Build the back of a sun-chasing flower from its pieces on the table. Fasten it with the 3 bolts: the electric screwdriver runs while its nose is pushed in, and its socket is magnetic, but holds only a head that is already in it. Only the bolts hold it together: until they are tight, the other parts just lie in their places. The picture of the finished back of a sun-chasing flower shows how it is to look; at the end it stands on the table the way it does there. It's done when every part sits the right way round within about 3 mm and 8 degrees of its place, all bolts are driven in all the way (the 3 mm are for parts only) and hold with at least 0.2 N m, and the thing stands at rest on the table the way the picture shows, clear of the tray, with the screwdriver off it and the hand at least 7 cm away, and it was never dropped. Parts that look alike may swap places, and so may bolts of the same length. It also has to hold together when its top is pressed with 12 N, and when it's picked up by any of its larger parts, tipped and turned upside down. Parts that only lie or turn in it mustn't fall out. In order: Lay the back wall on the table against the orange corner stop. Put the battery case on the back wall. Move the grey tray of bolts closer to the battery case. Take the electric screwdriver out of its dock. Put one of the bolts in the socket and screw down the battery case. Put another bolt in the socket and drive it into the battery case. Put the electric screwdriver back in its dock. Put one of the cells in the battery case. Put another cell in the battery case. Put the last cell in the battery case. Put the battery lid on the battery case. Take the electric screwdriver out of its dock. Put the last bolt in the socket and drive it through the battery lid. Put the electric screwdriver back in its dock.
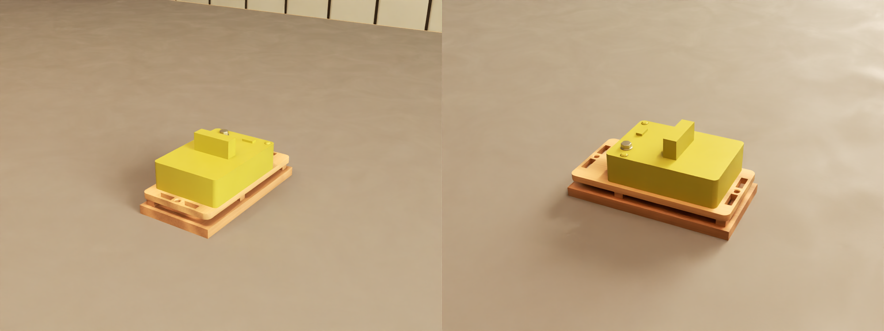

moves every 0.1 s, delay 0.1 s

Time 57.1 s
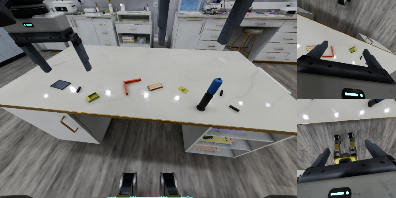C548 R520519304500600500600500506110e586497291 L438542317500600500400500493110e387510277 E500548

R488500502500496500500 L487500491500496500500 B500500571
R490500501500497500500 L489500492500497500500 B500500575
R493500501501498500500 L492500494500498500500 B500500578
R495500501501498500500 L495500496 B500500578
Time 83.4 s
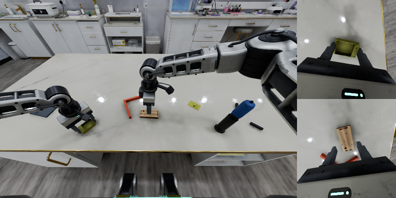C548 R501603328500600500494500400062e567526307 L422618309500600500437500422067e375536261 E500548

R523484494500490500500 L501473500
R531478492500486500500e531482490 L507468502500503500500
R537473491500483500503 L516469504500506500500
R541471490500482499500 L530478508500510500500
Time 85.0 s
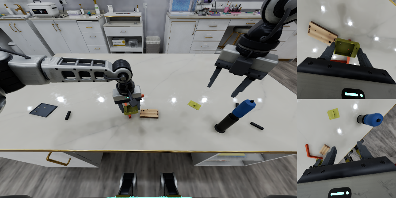C548 R565559313500600501579501439065e620515267 L481602324500600500402500481067e413533301 E500548

R541499490499481500504 L546502512500515499500e545501513
R539503490499482500500e512514472 L537508510501512499500
R535505492500485499500 L525516506501508500500
R525505493500489499497 L512518502501504500500
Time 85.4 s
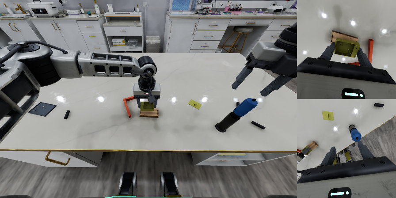C548 R582556308499600500593501462069e626519254 L499602328500600500400500503067e432533307 E500548

R516505495500492499500 L504517499
R508501498500496500500 L500510499
R503500499
hold
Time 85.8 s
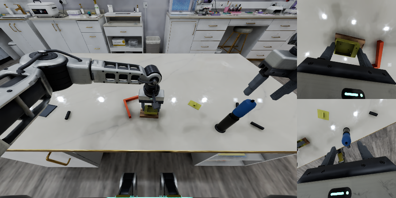C548 R590559306500600501597500474066e628523248 L503610328500600500400500507067e436537307 E500548

hold
hold
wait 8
L500502500
L499505500
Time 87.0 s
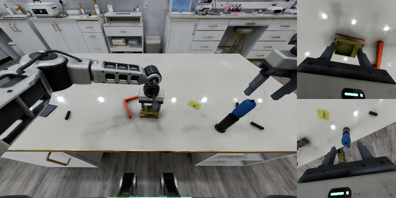C548 R590559306500600500597500474066e628523248 L503610328500600500400500507067e436537307 E500548

L499507500
L499507500
L499505500
hold
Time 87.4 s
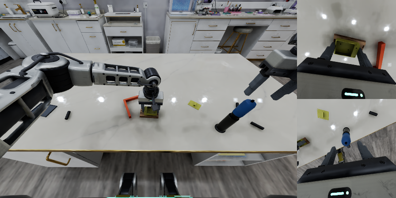C548 R590559306500600500597500474066e628523248 L502613328500600500400500507067e436538307 E500548

L500502500
hold
L500503500
L500502500
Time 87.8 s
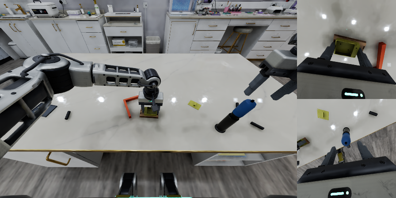C548 R590559306500600500597500474066e628523248 L502613328500600500400500507067e436539307 E500548

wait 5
L500502500500500499514
L500502500500500499513
L500502500500500500500
hold
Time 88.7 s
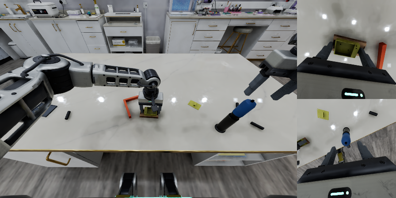C548 R590559306500600500597500474066e628523248 L502614328501600500400501507080e436539307 E500548

hold
hold
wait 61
L500497500
L500492500
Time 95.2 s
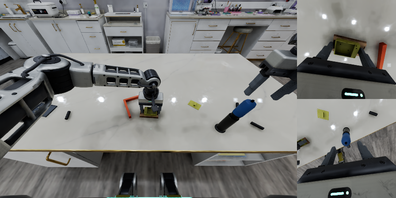C548 R590559306500600500597500474066e628523248 L502614328500600500400500507080e436539307 E500548

L497484500500499500500
L490476500500497500500
L478476501500494500500
L464484502500490500500
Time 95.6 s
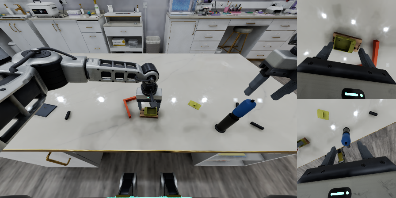C548 R590559306500600500597500474066e628523248 L499606328501600501400500504080e433536307 E500548

L454493502499487500500
L448498502499486500500
L446500502500486500500
L446501502500486500500
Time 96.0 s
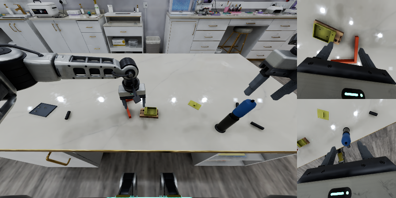C548 R590559306500600500597500474066e628523248 L479603329501600500401501485080e417532302 E500548

L446502502500486500500
L447502502500486501500
L448501501499486501513
L448500502499486500500
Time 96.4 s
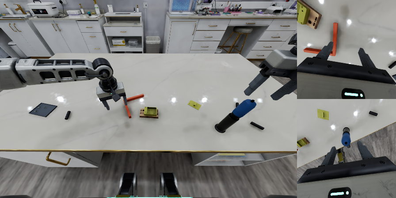C548 R590559306500600500597500474066e628523248 L456604330500600501407501464080e399532292 E500548

L447500502500485500500
L445501501500485500500
L445502501500486501500
L446502502500486501500
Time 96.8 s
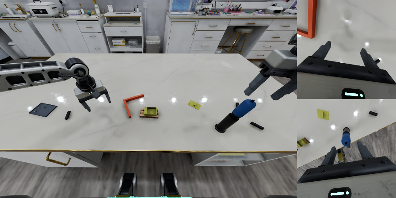C548 R590559306500600500597500474066e628523248 L433604331501600500417501445093e386532280 E500548

L447502502500486500500
L448501502500486500500
L448500503500486500500e490497482
L448500503500486501500
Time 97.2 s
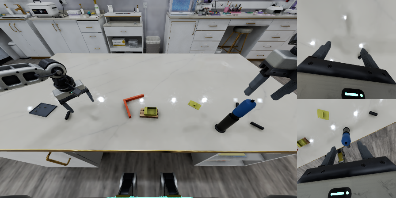C548 R590559306500600500597500474066e628523248 L410604332501600500430501429093e379533270 E500548

L448501502500486501500
L448502502500486500500
L447501502500485500500
L447500502500485500500
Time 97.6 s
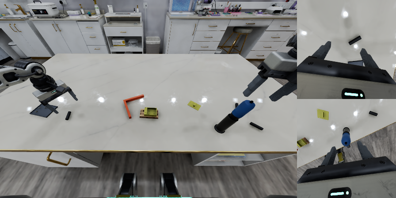C548 R590560306500600500597500474066e628523248 L388606333501600500447501415093e376533264 E500548

L447499503500486501500
L447500503500486501500
L451501502500487501500
L458501501500489500500
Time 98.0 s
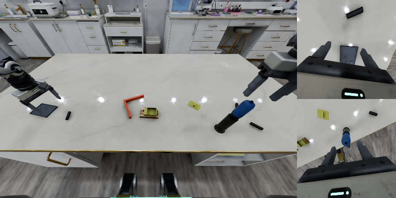C548 R590560306500600500597500474066e628523248 L365606334500600500466500406093e376534264 E500548

L467500501500492500500
L476500501500494501500
L485500501501496501500
L493500501
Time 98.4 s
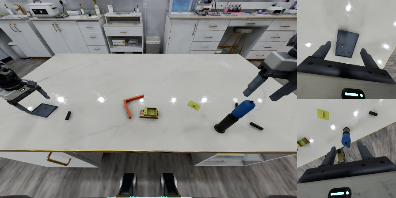C548 R590560306500600500597500474066e628523248 L352606334500600500477500403093e379536268 E500548

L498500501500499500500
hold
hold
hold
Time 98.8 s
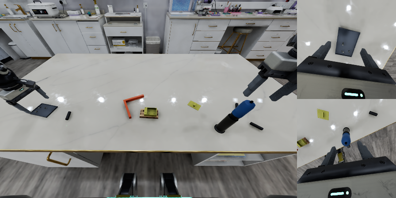C548 R590560306500600500597500474066e628523248 L351606334500600500479500402093e379536270 E500548

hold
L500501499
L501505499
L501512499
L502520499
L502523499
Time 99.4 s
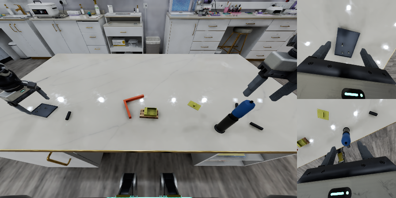C548 R590560306500600500597500474066e628523248 L351609334500600500479500402093e379537269 E500548

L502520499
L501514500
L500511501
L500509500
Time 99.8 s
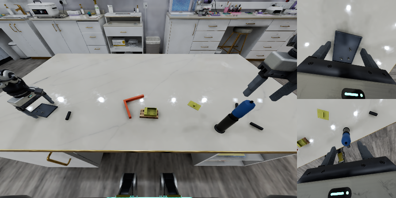C548 R590560306500600500597500474066e628523248 L352617334500600500479500402093e381541271 E500548

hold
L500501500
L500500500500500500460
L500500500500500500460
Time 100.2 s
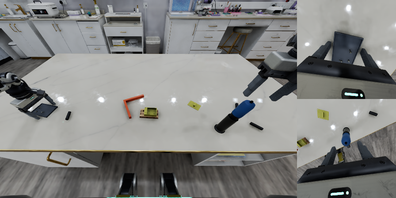C548 R590560306500600500597500474066e628523248 L352619334500600500479500402093e381542271 E500548

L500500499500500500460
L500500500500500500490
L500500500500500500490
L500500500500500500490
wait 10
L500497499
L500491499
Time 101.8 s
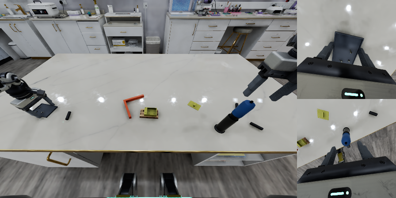C548 R590560306500600500597500474066e628523248 L352619334500600501479501402078e381542271 E500548

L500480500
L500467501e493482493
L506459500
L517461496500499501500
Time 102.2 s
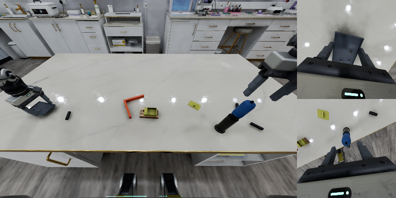C548 R590559306500600500597500474066e628523248 L352612334501600500478500402078e380537269 E500548

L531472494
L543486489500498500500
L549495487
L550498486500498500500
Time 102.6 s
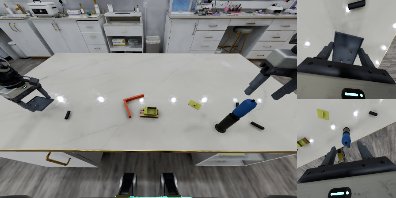C548 R590558306500600500597500474066e628523248 L364600331500600500480500402078e375531260 E500548

L551498487501498500500
L552499488501498500500
L553499488500498500500
L552499488500498500500
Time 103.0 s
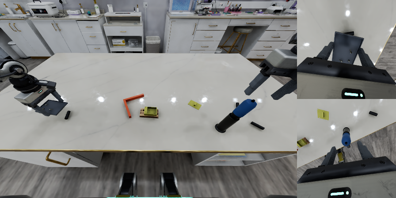C548 R590558306500600500597500474066e628523248 L385601325500600501483501401078e373531255 E500548

L552500488500498500500e502498507
L553501487500498500500
L554501487500498500500
L553501487500498500500
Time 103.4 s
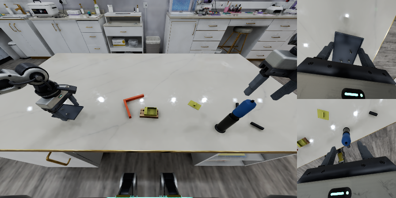C548 R590559306500600500597500474066e628523248 L408603319500600500487500401078e374532257 E500548

L552500487500498500500
L551501486500498500500e512500526
L551500486500498500500
L551500486500498500500
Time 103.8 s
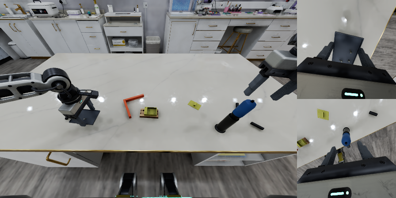C548 R590559306500600500597500474066e628523248 L430604313500600500490500401078e378532267 E500548

R500500500 L552500486500498500500
L552501486500498500500
L552501487500498500500e532504537
Re500499500 L551501487500498500500
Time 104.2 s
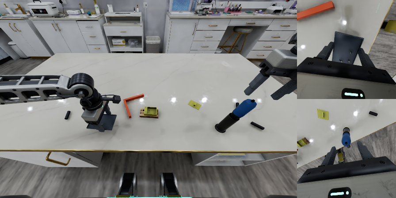C548 R590559306500600500597500474066e628523248 L453605307500600500493500400078e387534281 E500548

L551501487500498501500
L552500486500498500500
L551502485500498500500
L549500486500498500500
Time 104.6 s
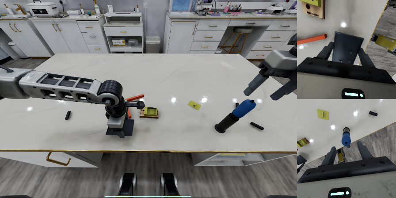C548 R590559306500600500597500474066e628523248 L475607302500600500496500400078e405536296 E500548

L542504487500498500500
L531511490
L518516494
L507514498
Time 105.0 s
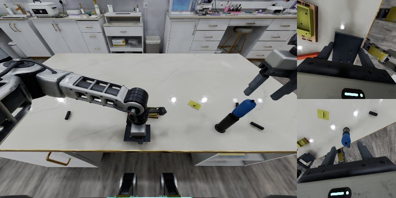C548 R590559306500600500597500474066e628523248 L493611296501600500499500400078e422541303 E500548

L501508500
hold
L500498500
hold
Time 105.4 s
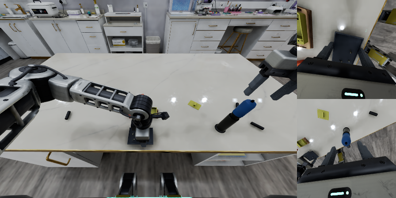C548 R590559306500600500597500474066e628523248 L495616296501600500499500400078e425544303 E500548

hold
L500497500500500501500
hold
L500499500
L500502501
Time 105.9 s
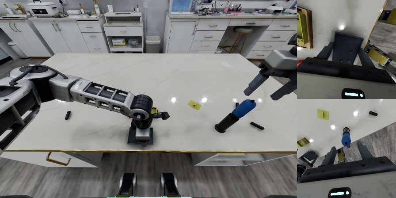C548 R590559306500600500597500474066e628523248 L495615296500600500499500400078e425544304 E500548

L500504501
L501504501
L501502500
hold
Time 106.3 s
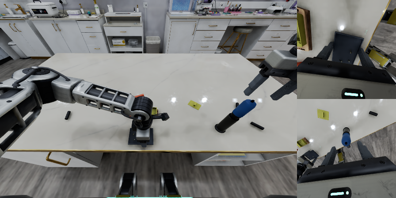C548 R590559306500600500597500474066e628523248 L495618296500600500499500400078e425546303 E500548

hold
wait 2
L500501500500500500514
L500501500500500500511
hold
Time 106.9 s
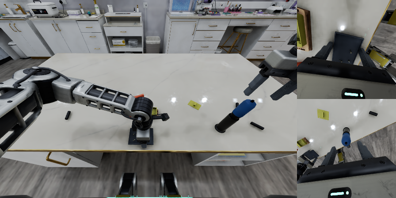C548 R590559306500600500597500474066e628523248 L495618297501600501499501400091e425546304 E500548

hold
hold
hold
hold
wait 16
